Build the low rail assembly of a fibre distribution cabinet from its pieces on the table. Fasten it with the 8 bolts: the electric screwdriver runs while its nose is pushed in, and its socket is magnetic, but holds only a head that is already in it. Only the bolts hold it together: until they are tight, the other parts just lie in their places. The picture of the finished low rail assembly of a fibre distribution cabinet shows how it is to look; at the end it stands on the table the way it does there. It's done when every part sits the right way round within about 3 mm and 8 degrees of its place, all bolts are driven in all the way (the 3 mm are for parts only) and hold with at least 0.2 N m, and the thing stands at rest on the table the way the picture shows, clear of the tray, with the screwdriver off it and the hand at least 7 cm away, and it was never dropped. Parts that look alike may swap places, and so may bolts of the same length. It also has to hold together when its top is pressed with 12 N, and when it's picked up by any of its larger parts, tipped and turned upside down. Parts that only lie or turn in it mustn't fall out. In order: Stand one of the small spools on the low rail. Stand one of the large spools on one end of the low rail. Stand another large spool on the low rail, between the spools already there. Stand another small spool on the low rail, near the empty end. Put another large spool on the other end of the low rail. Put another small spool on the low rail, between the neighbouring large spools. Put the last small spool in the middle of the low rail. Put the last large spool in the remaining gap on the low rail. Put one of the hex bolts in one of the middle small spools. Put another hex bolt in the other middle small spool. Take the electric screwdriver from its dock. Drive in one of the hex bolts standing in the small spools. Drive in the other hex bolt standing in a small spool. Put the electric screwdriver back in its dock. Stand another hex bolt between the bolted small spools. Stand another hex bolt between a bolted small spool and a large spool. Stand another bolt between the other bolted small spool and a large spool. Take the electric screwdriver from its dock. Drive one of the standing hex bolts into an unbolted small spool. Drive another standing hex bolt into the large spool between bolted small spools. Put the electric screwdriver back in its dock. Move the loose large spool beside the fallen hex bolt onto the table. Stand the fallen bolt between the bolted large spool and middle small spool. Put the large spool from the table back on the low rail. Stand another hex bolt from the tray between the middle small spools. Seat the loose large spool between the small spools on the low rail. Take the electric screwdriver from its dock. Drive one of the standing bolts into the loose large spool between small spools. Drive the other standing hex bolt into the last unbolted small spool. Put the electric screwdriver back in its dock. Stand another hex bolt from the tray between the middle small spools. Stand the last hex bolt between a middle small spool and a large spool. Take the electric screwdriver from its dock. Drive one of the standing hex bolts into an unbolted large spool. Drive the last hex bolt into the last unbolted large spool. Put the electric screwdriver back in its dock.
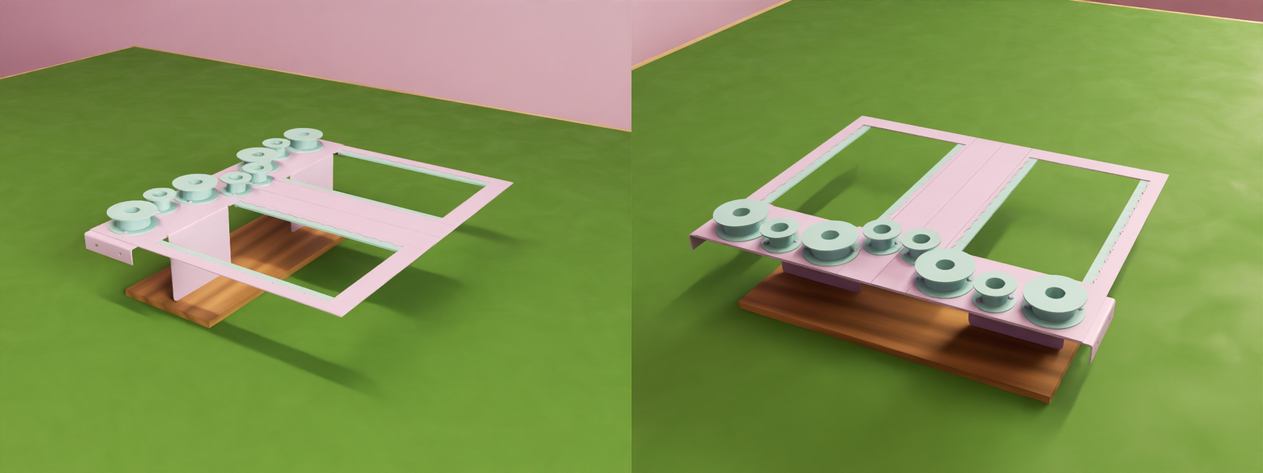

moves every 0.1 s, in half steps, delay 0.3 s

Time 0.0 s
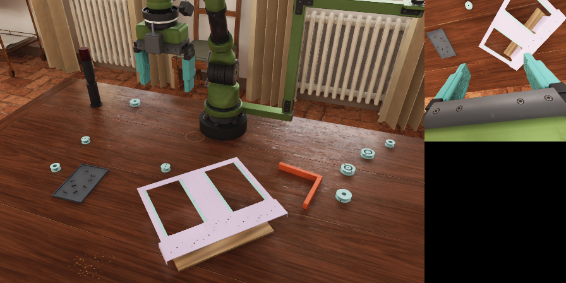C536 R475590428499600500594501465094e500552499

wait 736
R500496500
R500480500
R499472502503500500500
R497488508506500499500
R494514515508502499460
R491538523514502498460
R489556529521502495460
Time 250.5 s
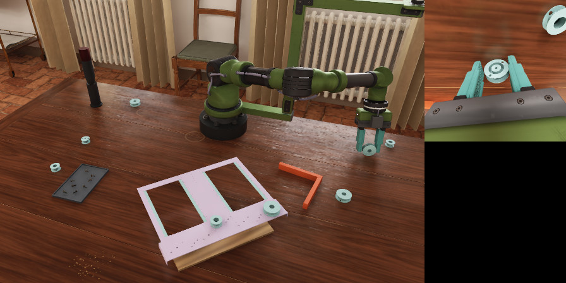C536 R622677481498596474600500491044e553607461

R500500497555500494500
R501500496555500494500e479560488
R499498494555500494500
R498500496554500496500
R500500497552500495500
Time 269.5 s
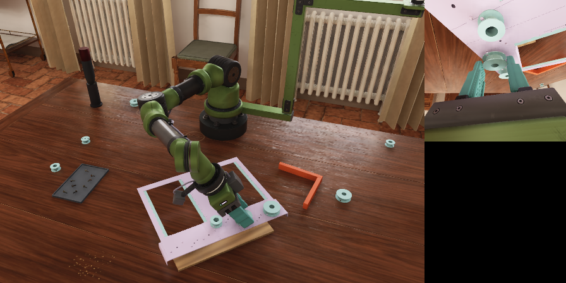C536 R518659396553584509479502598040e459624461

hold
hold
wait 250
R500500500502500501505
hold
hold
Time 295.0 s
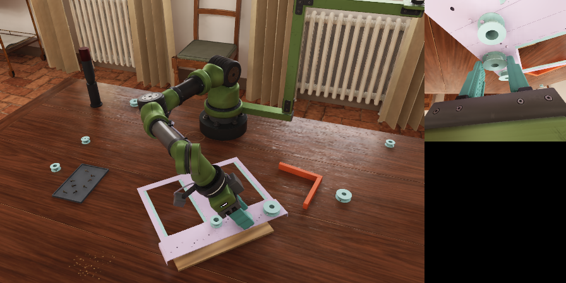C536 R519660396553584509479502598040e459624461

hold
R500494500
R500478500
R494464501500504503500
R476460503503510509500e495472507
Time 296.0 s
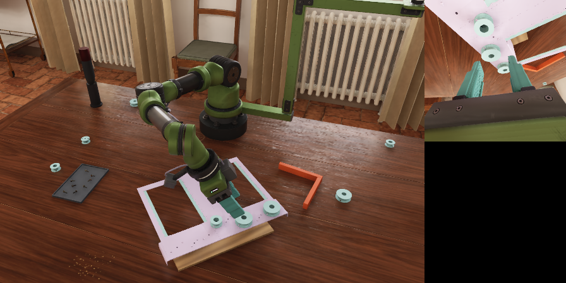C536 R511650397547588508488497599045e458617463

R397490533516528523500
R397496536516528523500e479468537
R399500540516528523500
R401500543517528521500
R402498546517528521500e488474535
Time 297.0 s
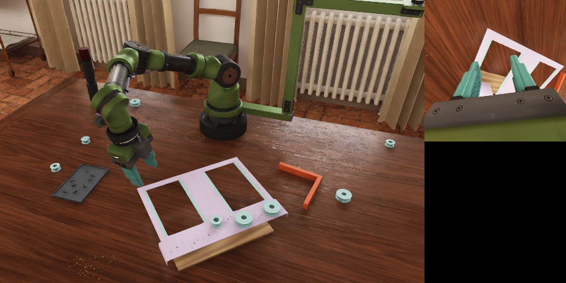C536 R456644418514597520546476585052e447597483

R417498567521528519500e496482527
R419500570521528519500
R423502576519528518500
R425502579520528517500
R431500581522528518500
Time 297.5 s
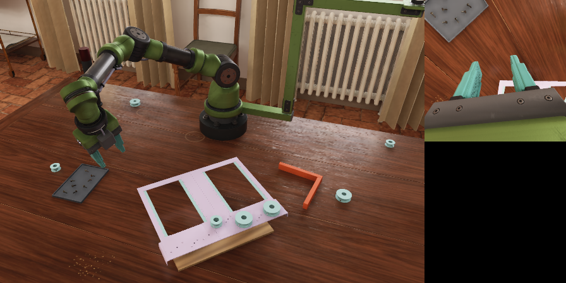C536 R432644436504594535572473564052e445591492

R436500582522528518500e511476512
R439500584522528518500
R441498588523526516500e510482507
R443498592523526516500
R446502592521526515500e502496504
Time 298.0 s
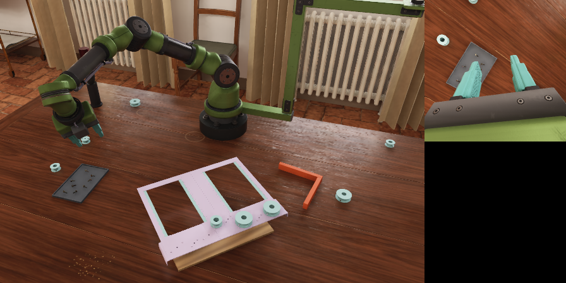C536 R412644459501586552590477537052e446586498

R452516591522526513500
R459532583524526512500
R466550576525524513500
R475562568525524513500
R480568560524524512500
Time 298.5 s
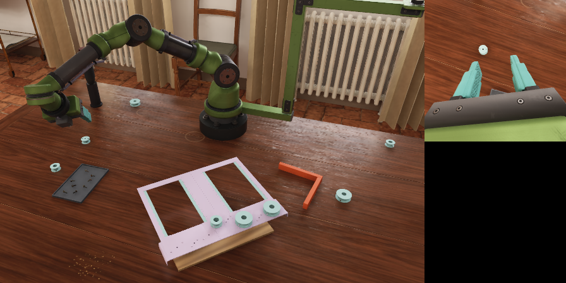C536 R399645482505574567598484511052e446584500

R487570550520520509500
R490560535517514507500
R494546523513512506500
R496532512509508504500
R498520506506504502500
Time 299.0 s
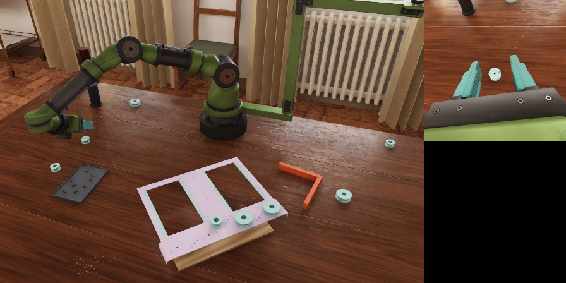C536 R392662500514559580599495486052e439598499

R499510502
hold
R500500500
hold
hold
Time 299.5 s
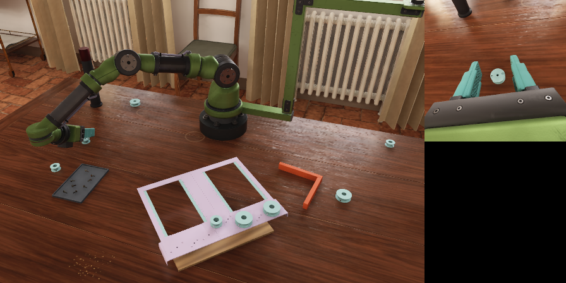C536 R391670504518553583598500479052e437606497

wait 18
R500502500
R498510499
R498516499
R500522500
R500522500
R500518500
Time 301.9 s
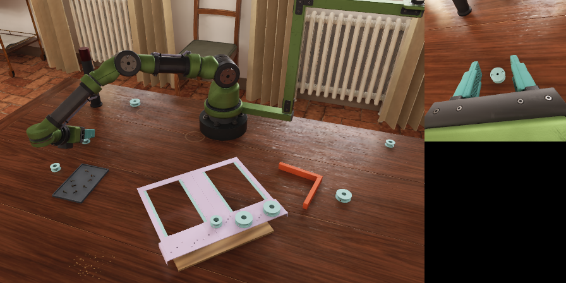C536 R391672503518553583598500479052e437607497

R500514500
hold
hold
R500500500500500500497
hold
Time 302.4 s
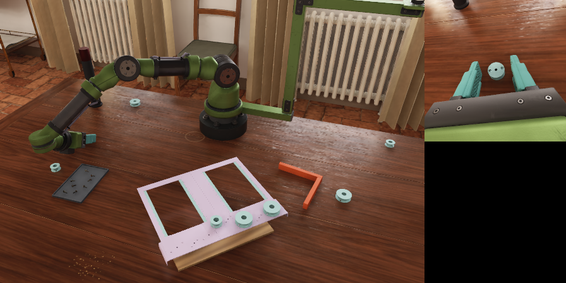C536 R391676504518553583598500479052e436611496

hold
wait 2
R500500500500500500497
hold
R500500500500500500497
hold
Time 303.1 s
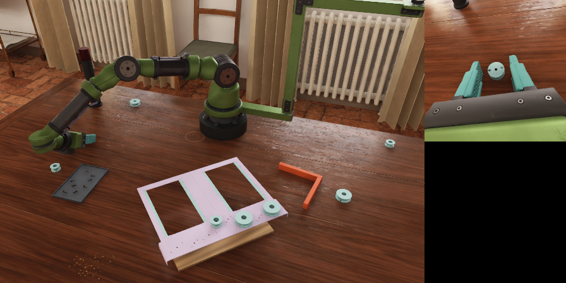C536 R391677504518553583598500479049e436611496

R500500500500500500497
hold
R500500500500500500497
hold
R500500500500500500497
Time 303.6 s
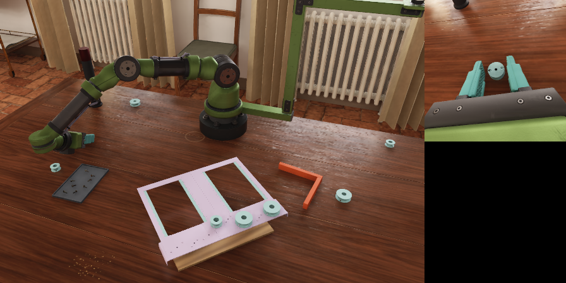C536 R391677504518553583598500479040e436611496

hold
R500500500500500500497
hold
R500500500500500500497
hold
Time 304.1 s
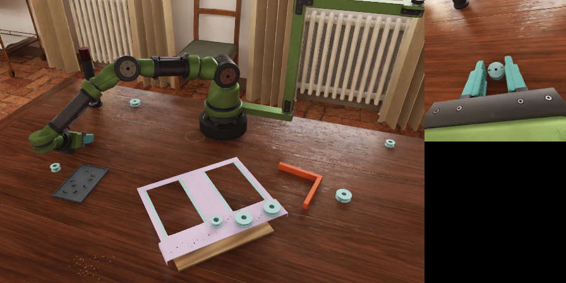C536 R391677504518553583598500479034e436611496

R498500499500500500497
hold
R500500500
hold
hold
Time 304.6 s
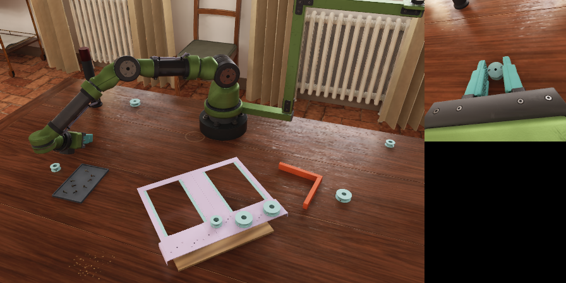C536 R391677503518553583598500479028e436611496

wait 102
R500492500497500500500
R500474500494498501500
R504454498490498500500
R509434494482496497500
R514418490475494497500e531406522
R518408488472494498500e545396512
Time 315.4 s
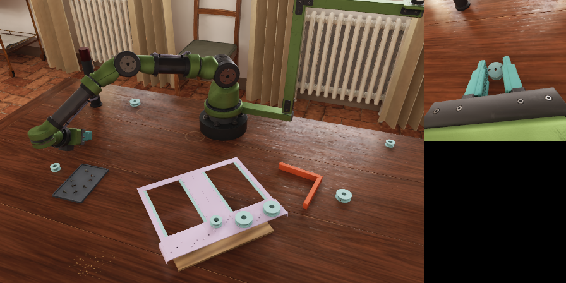C536 R391673503517555582598499480028e437608497

R520404485472492498500e554404511
R522406486471492497500e558414511
R524406487471492497500
R523404484472492498500e556436514
R523402484473492496500
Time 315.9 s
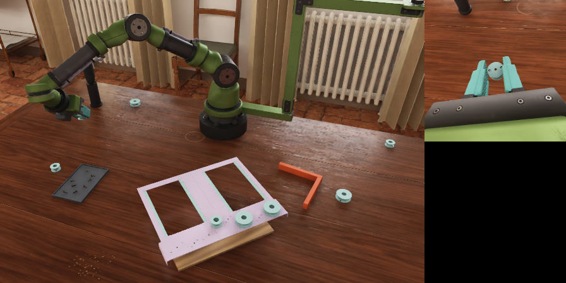C536 R395649500514573567599493487028e446583503

R525402486472492495500
R525404486471492497500e552458509
R528410481472492498500
R533420477475492497500
R534440480481494496500
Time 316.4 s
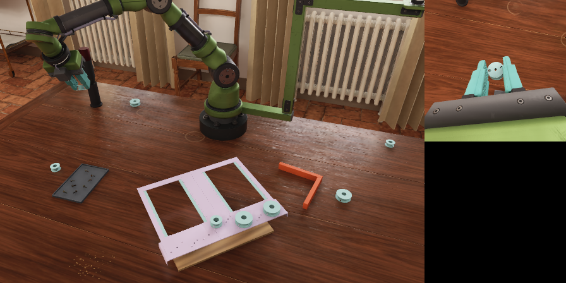C536 R402622496512588545599488498028e461565508

R538462480482494497500
R545482480484494499500e546476508
R551494479485496497500
R552502478485496497500
R546514479486496500500
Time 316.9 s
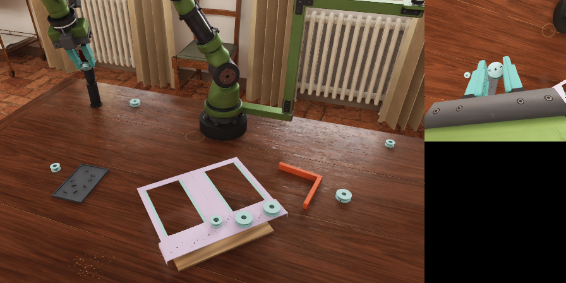C536 R411605491511596527599487508028e473557510

R539534483484494499500
R532554486482494497500
R529574486478492497500
R527588485472492498500
R529594483471492497500
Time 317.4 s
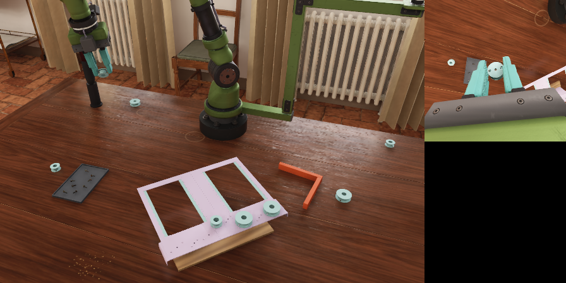C536 R424610485512599513598487515028e486552514

R526596484471490497500e508498496
R524598483471490499500
R524600483471490499500
R523602484470490498500
R524600483470490498500
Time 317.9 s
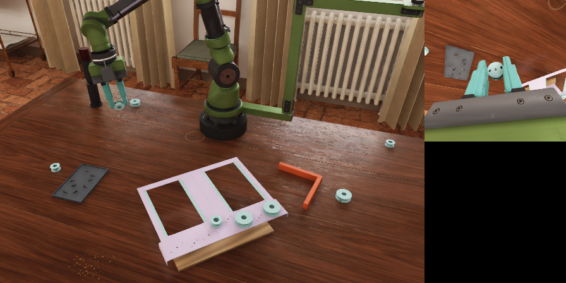C536 R431633481515598491596488525028e490550516

R524598483472490498500e446520487
R522592486474492499500
R517580490477494498500e438530484
R509562494481494499500
R505544496486496500500e459524493
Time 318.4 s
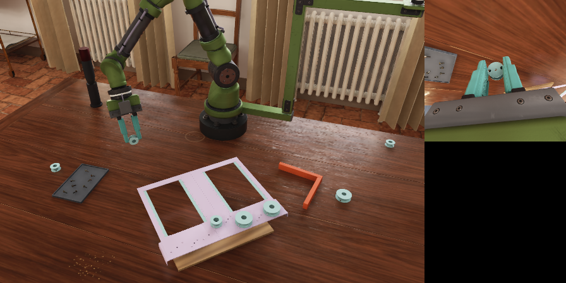C536 R439664476520591464592495538028e480554514

R503528500490498500500
R501516498
R500510500500500500504
hold
R500502500503500502500
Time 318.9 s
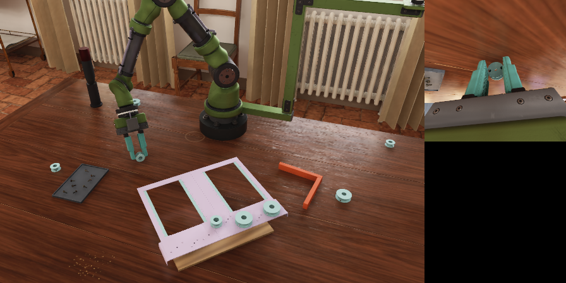C536 R441677475522585452591500542028e467561511

R500500500513500506500
R501500498521500508500
R500498497528500512500
R501498498533500516500
R501498498536500515500
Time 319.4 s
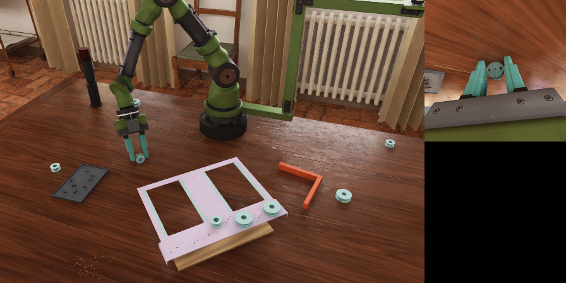C536 R441678475519588457591500542032e467561510

R501498498537500516500
R501498498539500517500
R500498497539500517500
R501498496541500519500e551512431
R502498497542502520500
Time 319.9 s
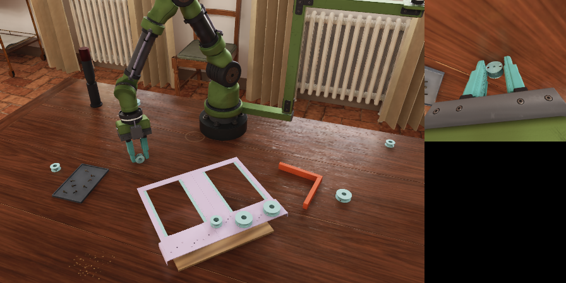C536 R441678474507599485591500542032e479557500

R502498497544502521500
R501498498547500520500
R501498498548500522500
R501496498548500522500
R501496498548500522500
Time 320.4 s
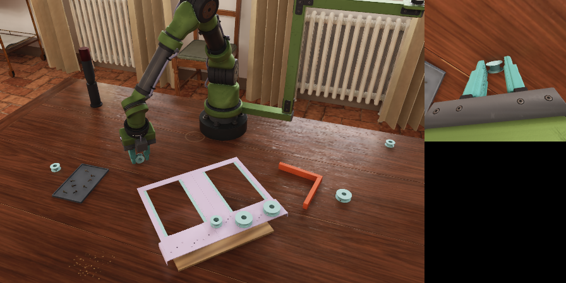C536 R441677474489596524591500542032e492561481

R501498498546500522500
R502500497542500520500
R502500497536500515500
R501500498526500511500
R500500500517500507500
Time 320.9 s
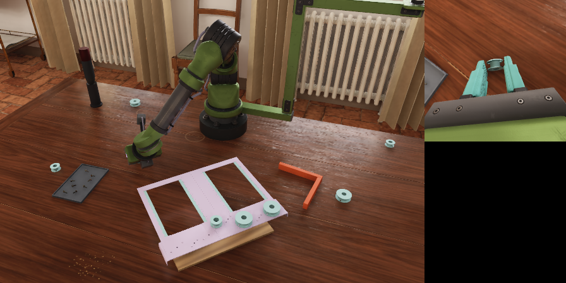C536 R442676473469569566591500542032e505578461

R500500500508500503500
hold
hold
hold
hold
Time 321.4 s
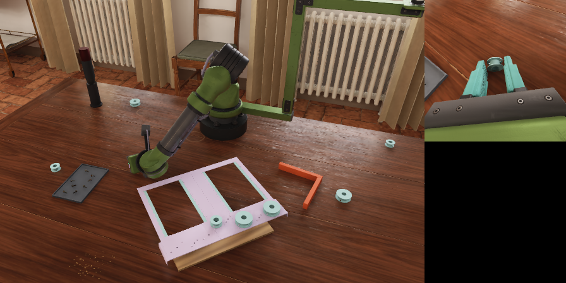C536 R442676473465553577591500542032e510589453

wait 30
R500502500
R499502502500498500500
R497502500500498500497
hold
hold
R500500500500500500497
hold
hold
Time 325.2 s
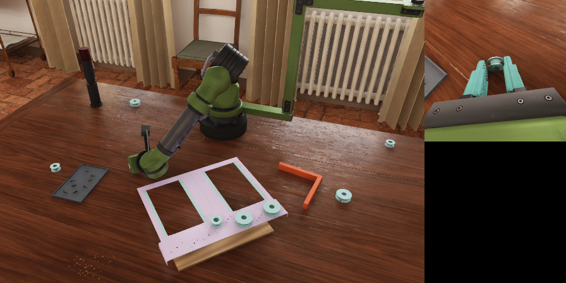C536 R441676473464553577590500543029e510589453

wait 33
R500488500497498500500
R501468498492496497500
R505448486483494493500e514438539
R508436471474488492500
R513428458469484488500
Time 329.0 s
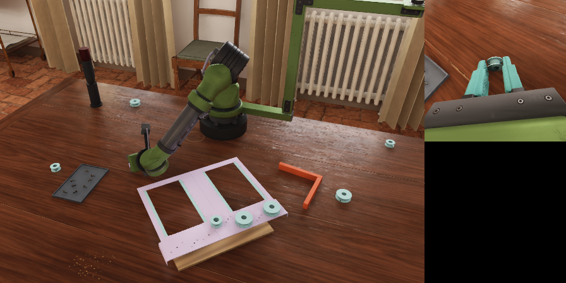C536 R441674473463554575590500544028e510588454

R515424447466484486500
R520430440467486484500
R525442439470486484500
R529456435471488485500
R529470427473488483500
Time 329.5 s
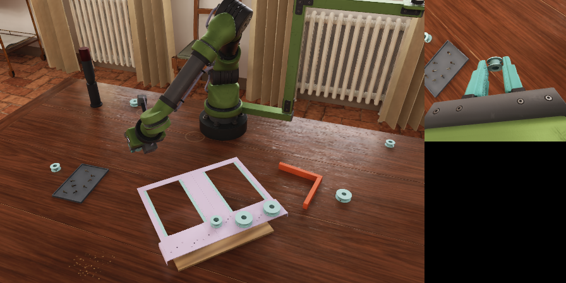C536 R445655462462576553584504554028e513567471

R532482420474486482500
R538490414472486481500
R546496410472486478500
R551498406469486474500
R553500403469484474500
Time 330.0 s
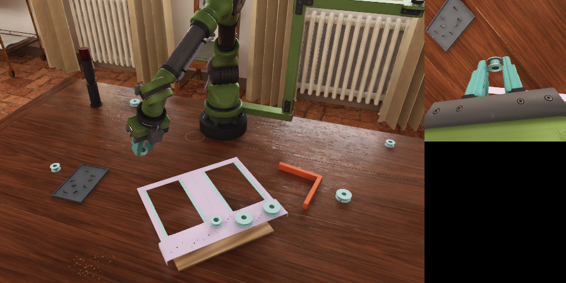C536 R452646444470591528578506562028e510558484

R553502403471484472500
R555506404472486471500
R555506404473486469500e482520470
R556508405474484467500
R557514408476484468500
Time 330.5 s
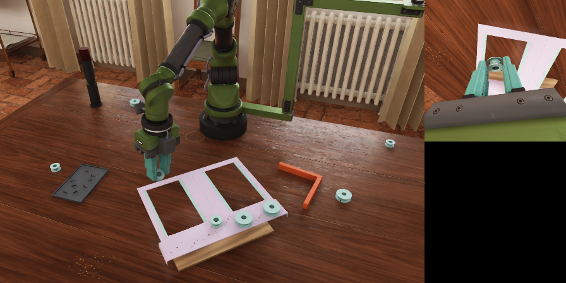C536 R468646415495600496570507572028e506559482

R555524411477484467500
R549532415480486466500
R540536433483488471500
R530538453487490476500
R519534472490494483500
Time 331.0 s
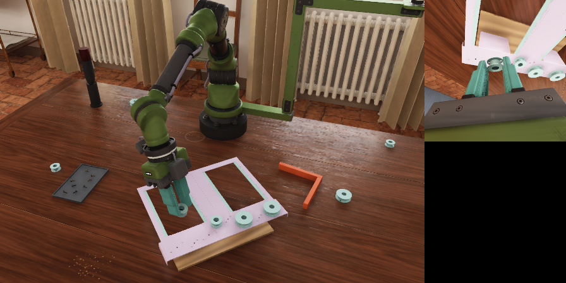C536 R483650390527593476560503580028e499567471

R508526489494496491500
R501516498498498496500
hold
R500502500
hold
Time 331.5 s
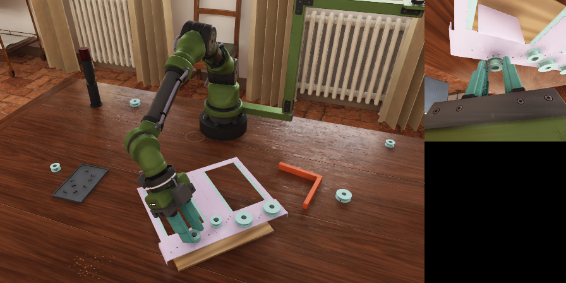C536 R489658381543585471554501584028e492577463

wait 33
R500502497
R500504497500502500500
R501506498
R500508500
R500508500
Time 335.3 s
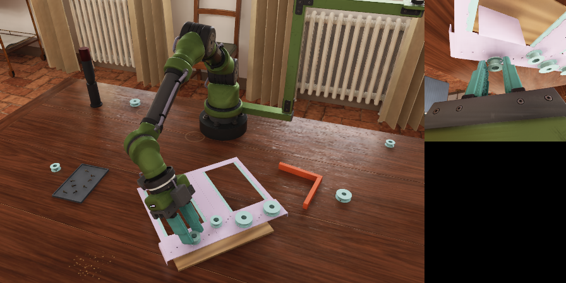C536 R489658381544585470554501584028e491578463

hold
R500502500
hold
hold
hold
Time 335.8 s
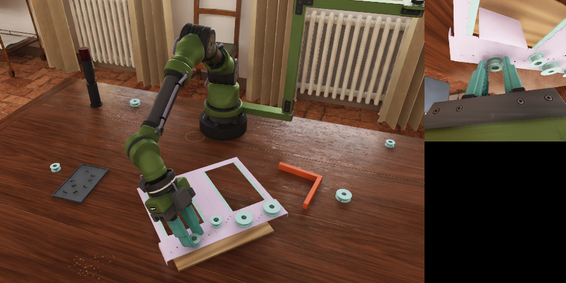C536 R489660380543585470555501583028e491578463

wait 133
R500500500500500500505
hold
hold
hold
hold
hold
R500498500
R500482500
R503462502
R512442511499498504500e524468522
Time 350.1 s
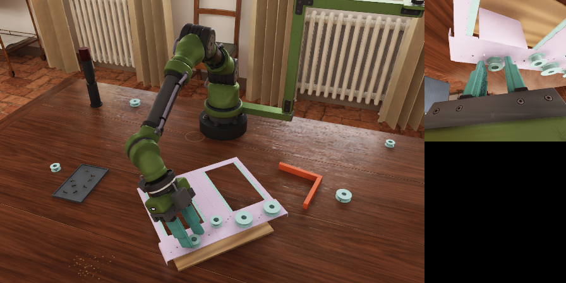C536 R489660380543585470555501583033e491578463

R523426519500498507500
R533418523500496510500
R535418527500496510540
R539420532499496509540
R544422535498496510540
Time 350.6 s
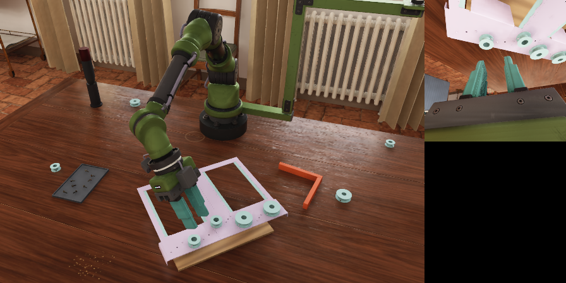C536 R492646383540586470554504584033e495572467

R549430539498496510540
R555438541498496510533
R561450542499496509500
R567462544497496508500
R574474547496496509500
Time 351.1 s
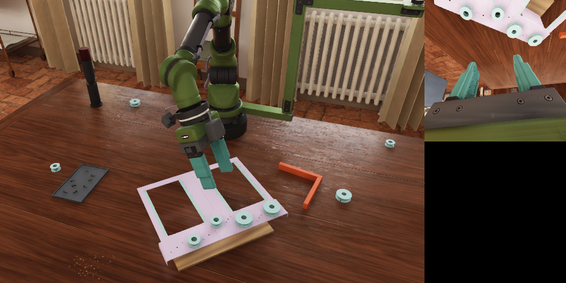C536 R503626391533589470551510586061e504559482

R579484548496494509500
R579492550494494508500
R581496552494496508500
R583500556494496508500
R582502557494496508500
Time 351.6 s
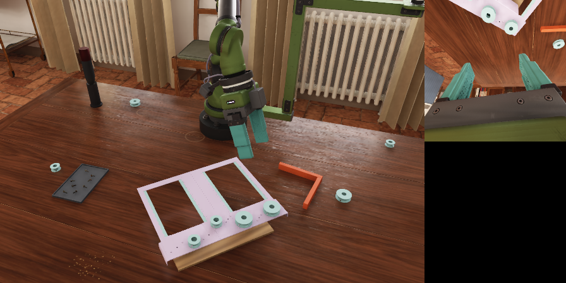C536 R522616404526591467546518587080e510551500

R583502556493496507500
R581502552494496505500
R573504549494496505500
R567508547494498505500
R559522541494498505500
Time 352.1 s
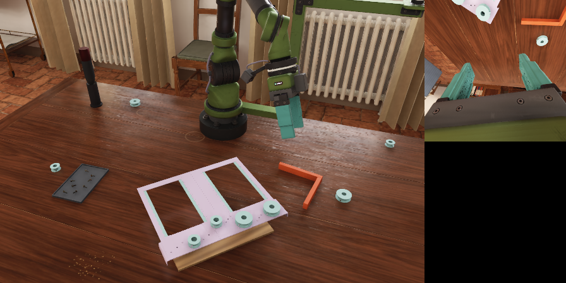C536 R545616419521590462541528587080e511548514

R552534537495496504500
R549546534493496503500
R546554532492496504500
R541564529492498504500
R536568525492498504500
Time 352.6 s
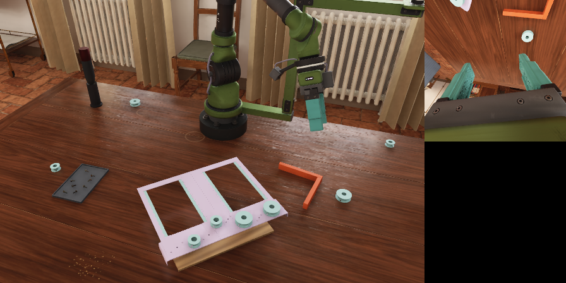C536 R565622432518588456536536586080e511548518

R533568523492496501500
R527568521492496501500
R522564520494498501500e524508466
R521558519494498501500
R516552516493498500500e522510464
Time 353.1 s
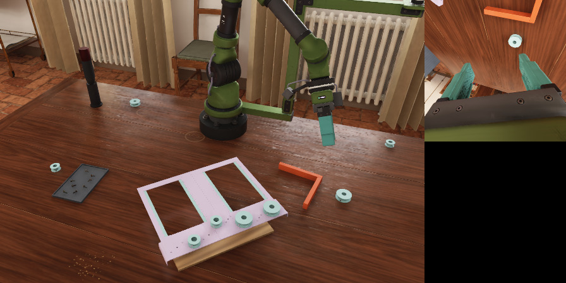C536 R575640440516585450531544584080e516549513

R514548515494498501500
R511542508494498501500e523514467
R511538508494498501500
R508528506e514512473
R505520503498500499500
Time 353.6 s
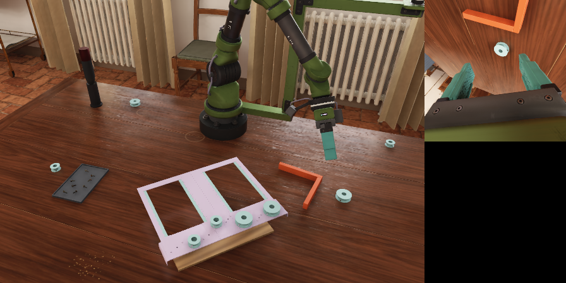C536 R580655445516582446529549583080e523552503

R503510502
R500502503
hold
hold
hold
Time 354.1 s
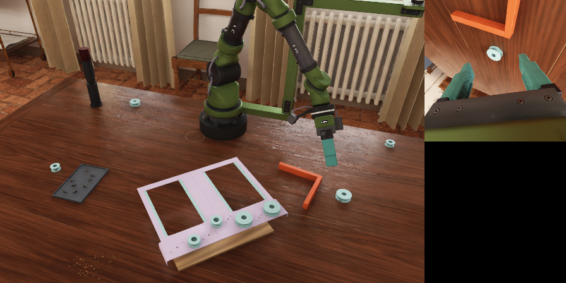C536 R582661446517581444528550582080e527554498

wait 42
R500500500500500500497
R502504494503498502500
R506508485511498505500
R508510481519498508500
R511510481520498509497
R510512478521498508500
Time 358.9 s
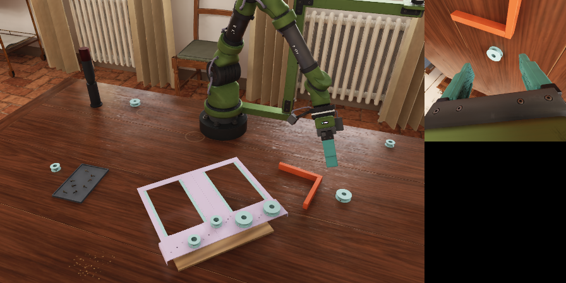C536 R582662445516583446527549583077e527554497

R510514478523496509497
R510514478525496510500
R510516478526496508497
R510516478524494507500
R510516478524494507497
